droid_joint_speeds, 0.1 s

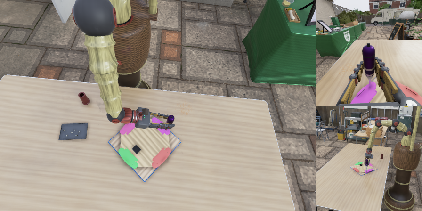R joints -8 58 25 86 88 69 11, 543 338 156, -9 93 -36, 99 10 0, 34. Torso joints 382. Base. Camera 858 241 959, -45 4 -89, -7 99 8

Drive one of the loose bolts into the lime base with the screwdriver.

[0.00, -0.09, 0.01, 0.07, 0.00, 0.00, 0.02, 0.84, 0.000, 0.000, 0.000, 0.00]
